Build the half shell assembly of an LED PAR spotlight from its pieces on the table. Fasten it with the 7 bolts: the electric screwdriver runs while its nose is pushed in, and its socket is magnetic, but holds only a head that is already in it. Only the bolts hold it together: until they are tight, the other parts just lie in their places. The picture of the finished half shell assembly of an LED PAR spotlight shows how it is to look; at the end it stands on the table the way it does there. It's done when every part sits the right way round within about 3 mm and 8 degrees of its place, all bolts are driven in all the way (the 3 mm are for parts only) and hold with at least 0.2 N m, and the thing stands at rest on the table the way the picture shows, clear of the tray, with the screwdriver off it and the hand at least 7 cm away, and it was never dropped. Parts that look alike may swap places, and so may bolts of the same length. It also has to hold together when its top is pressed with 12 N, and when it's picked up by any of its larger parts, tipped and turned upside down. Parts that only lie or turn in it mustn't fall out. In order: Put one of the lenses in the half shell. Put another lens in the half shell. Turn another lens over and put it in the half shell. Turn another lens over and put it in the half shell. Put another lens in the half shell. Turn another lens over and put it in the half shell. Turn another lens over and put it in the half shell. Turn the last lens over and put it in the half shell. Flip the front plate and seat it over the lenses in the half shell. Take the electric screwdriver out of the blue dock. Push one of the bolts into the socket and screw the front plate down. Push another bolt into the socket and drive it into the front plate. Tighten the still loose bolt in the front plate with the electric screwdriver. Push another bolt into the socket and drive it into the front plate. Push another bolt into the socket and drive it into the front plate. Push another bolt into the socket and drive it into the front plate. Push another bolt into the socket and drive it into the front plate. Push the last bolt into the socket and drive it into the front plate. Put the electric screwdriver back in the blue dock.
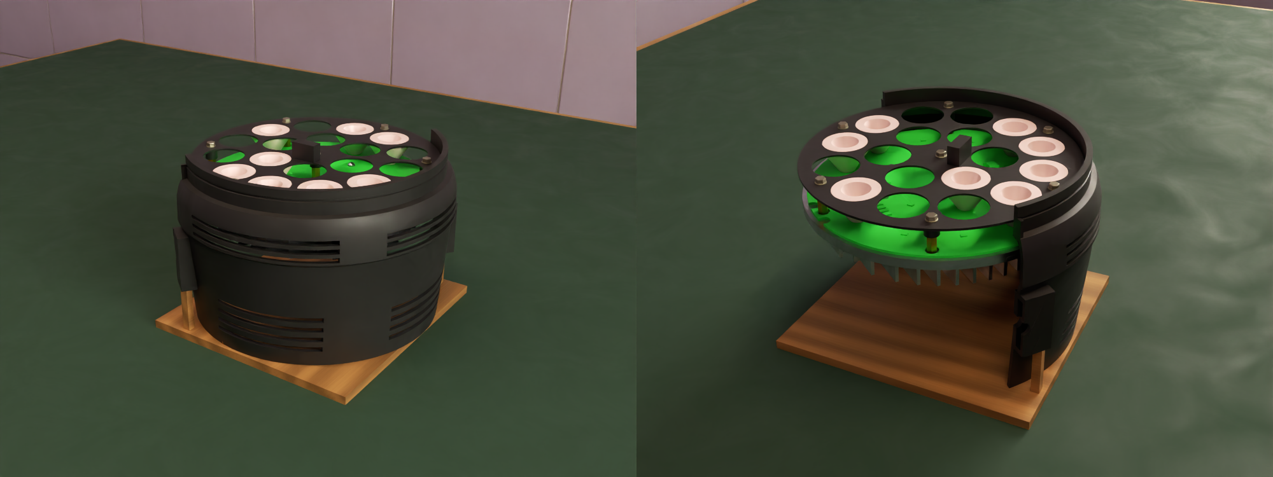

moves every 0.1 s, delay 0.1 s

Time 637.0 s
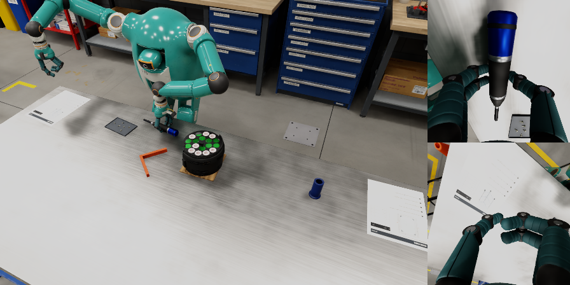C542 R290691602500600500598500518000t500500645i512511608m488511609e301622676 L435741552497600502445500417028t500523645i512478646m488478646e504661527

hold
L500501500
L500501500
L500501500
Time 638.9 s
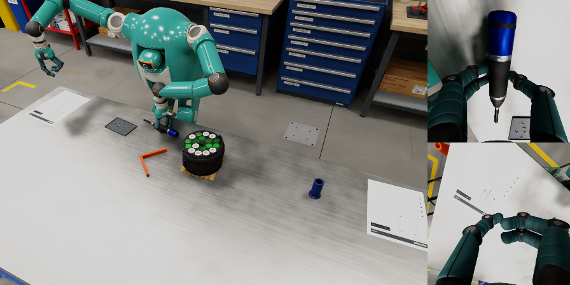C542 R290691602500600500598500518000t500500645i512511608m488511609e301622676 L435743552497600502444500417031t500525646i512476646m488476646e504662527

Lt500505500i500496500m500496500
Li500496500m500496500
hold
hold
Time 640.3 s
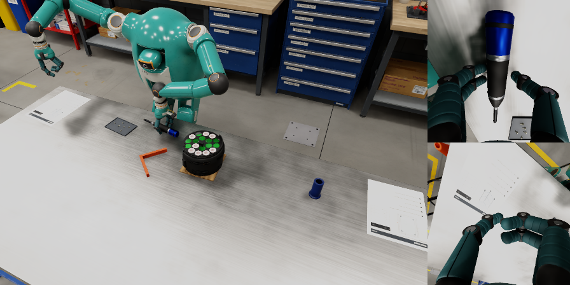C542 R290691602500600500598500518000t500500645i512511608m488511609e301622676 L435743552497600502445500417042t500530646i512471646m488471646e504662527

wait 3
L499499501499500499500
L499498503498500498500
L499498504498500498500
hold
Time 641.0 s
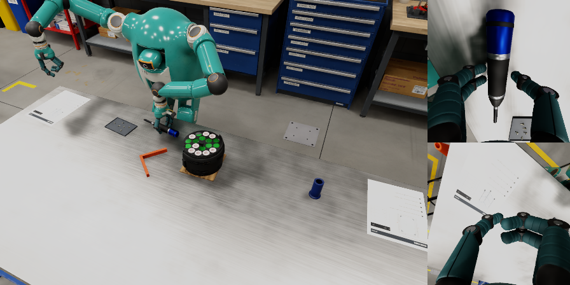C542 R290691602500600500598500518000t500500645i512511608m488511609e301622676 L435742552499600500445499417042t500530646i512471646m488471646e502662527

hold
hold
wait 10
Lt500495500i500504500m500504500
hold
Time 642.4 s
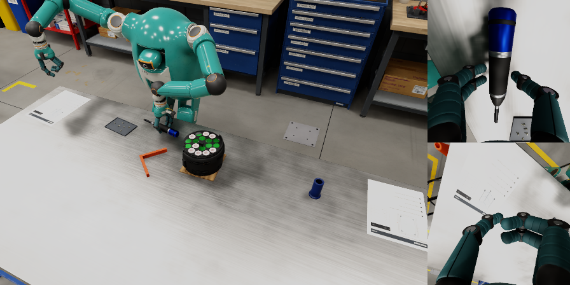C542 R290691602500600500598500518000t500500645i512511608m488511609e301622676 L435742553499600500445499417040t500529646i512472646m488472646e502662526

Lt500495500i500504500m500504500
Lt500495500i500504500m500504500
Lt500499500i500504500m500504500
Li500499500m500499500
Lt500491497i500505499m500505499
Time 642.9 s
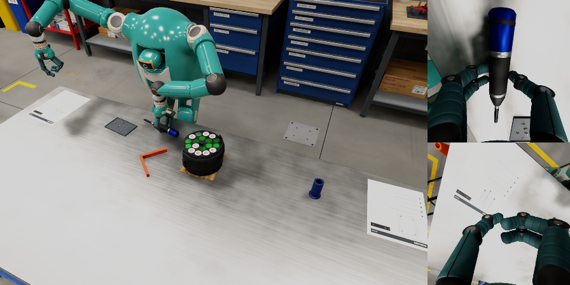C542 R290691602500600500598500518000t500500645i512511608m488511609e301622676 L435742553499600500445499417032t500525646i512476646m488476647e502662527

Lt500481493i500512496m500513496
Lt500473488i500519493m500520493
Lt500475489i500519493
Li500520494m500520493
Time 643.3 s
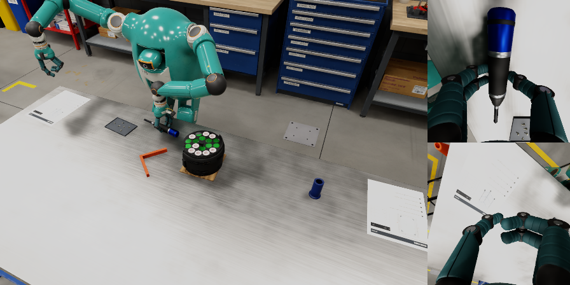C542 R290691602500600500598500518000t500500645i512511608m488511609e301622676 L435742553499600500445499417029t500522645i512476646m488476646e502662526

Lt500476490
hold
hold
hold
Li500520493
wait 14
L500499500
L500495500
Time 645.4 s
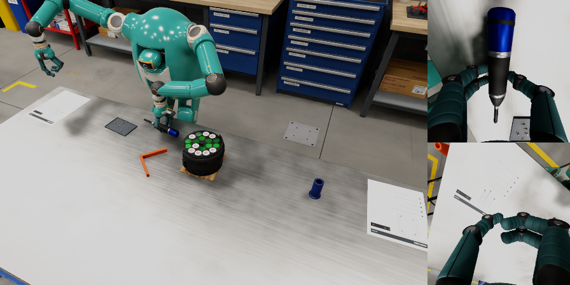C542 R290691602500600500598500518000t500500645i512511608m488511609e301622676 L435742553499600500445499417028t500522645i512477646m488477646e502662527

L501489500500499500500
L502480498502494502500t500477491
L503472495504488504500
L507467492507481507500
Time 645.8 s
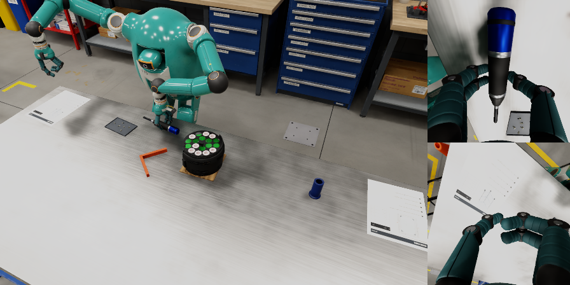C542 R290691602500600500598500518000t500500645i512511608m488511609e301622676 L436735552496600502452500412028t500522645i512477646m488477646e506658527

L510465490510475509500
L512464489513470509500t500476490
L512462489515467509500e545469522
L512462488517467509500
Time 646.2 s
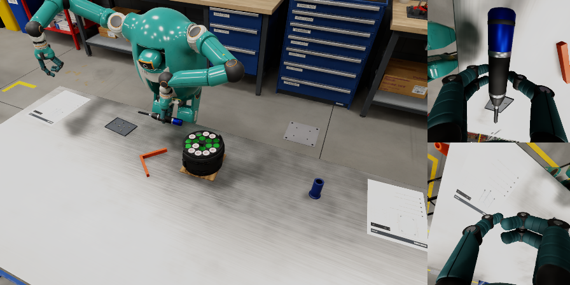C542 R290691602500600500598500518000t500500645i512511608m488511609e301622676 L440719548479597515492513401028t500522645i512477646m488477646e525646534

L512463488519468508500
L513464488521469506500
L512463488522470505500
L512463489523471504500
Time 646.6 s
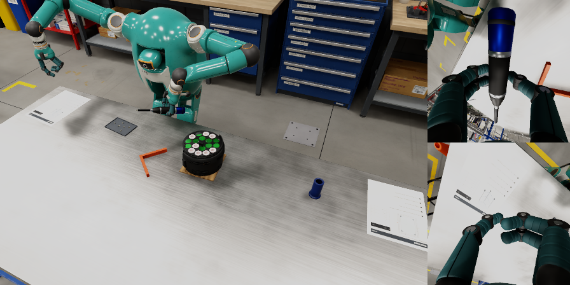C542 R290691602500600500598500518000t500500645i512511608m488511609e301622676 L445703543460587528534543416028t500522645i512477646m488477646e539636546

L512463489525473503500
L512463488527474502500
L512464489528475501500
L511464489529476500500
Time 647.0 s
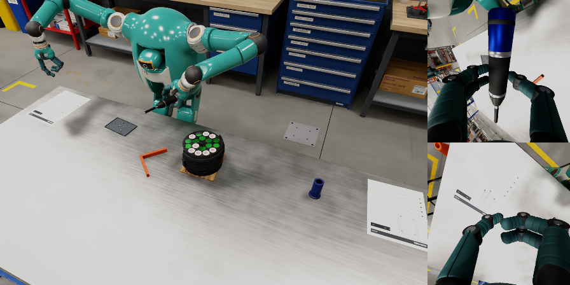C542 R290691602500600500598500518000t500500645i512511608m488511609e301622676 L450687538443572540558569457028t500523645i512477646m488477646e545629554

L511464489530477500500
L512465489532479499500
L513467488533481498500
L515475485534483497500
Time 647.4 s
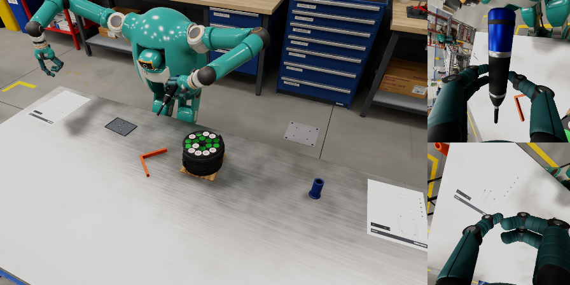C542 R290691602500600500598500518000t500500645i512511608m488511609e301622676 L455672534430552548565575512028t500523645i512477646m488477646e547627558

L518484483534485497500
L522495479535487497500
L525503476536489496500
L526509474536491495500
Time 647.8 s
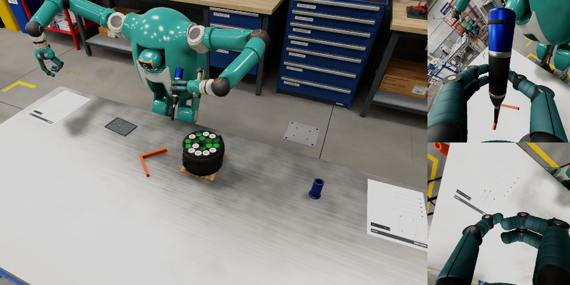C542 R290691602500600500598500518000t500500645i512511608m488511609e301622676 L464668525421529554560552560028t500522645i512477646m488477646e546631555

L526511473535493495500i500520492e489520482
L525512475533495495500
L521513479530497496500
L515515485523498497500
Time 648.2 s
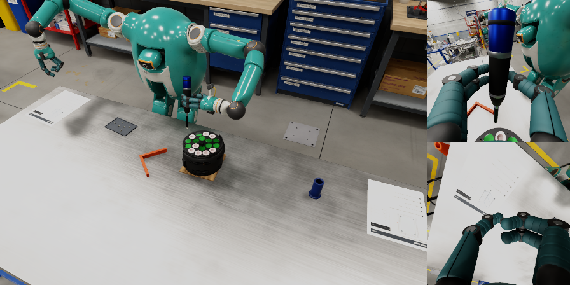C542 R290691602500600500598500518000t500500645i512511608m488511609e301622676 L475673514418506556557512582028t500523645i512477646m488477646e542640548

L509513491514499498500
L504509496506500499500
L501507499
L500504500500500500500
